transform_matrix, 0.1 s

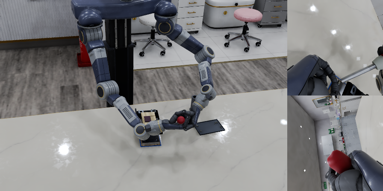R 617 84 271, -21 69 70, 77 56 -32, 0, tips 35 62 103, 20 35 71, 6 36 68, -9 32 63, -22 31 60. L 517 95 105, -11 -99 -13, -68 -2 73, 0, tips 17 -41 106, 19 -52 107, 7 -45 63, -10 -43 56, -22 -42 51. Base. Camera 1620 -558 1149, -76 32 -57, 38 93 2
right matrix: 0.608 0.767 -0.206 0.617 -0.470 0.556 0.686 0.084 0.640 -0.320 0.698 0.271; gripper: 0.000; thumb: 0.035 0.062 0.103; index: 0.020 0.035 0.071; middle: 0.006 0.036 0.068; ring: -0.009 0.032 0.063; little: -0.022 0.031 0.060
left matrix: 0.726 -0.678 -0.112 0.517 -0.171 -0.021 -0.985 0.095 0.666 0.734 -0.131 0.105; gripper: 0.000; thumb: 0.017 -0.041 0.106; index: 0.019 -0.052 0.107; middle: 0.007 -0.045 0.063; ring: -0.010 -0.043 0.056; little: -0.022 -0.042 0.051
base: 0.000 0.000 0.000

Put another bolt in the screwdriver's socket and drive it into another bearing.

right matrix: 0.608 0.767 -0.206 0.617 -0.468 0.555 0.687 0.084 0.641 -0.322 0.696 0.272; thumb: 0.034 0.065 0.102; index: 0.022 0.045 0.055; middle: 0.006 0.045 0.056; ring: -0.010 0.043 0.054; little: -0.022 0.042 0.048
left matrix: 0.726 -0.678 -0.111 0.519 -0.170 -0.021 -0.985 0.094 0.666 0.735 -0.131 0.108; thumb: 0.020 -0.056 0.097; index: 0.022 -0.037 0.096; ring: -0.010 -0.044 0.056; little: -0.021 -0.042 0.051
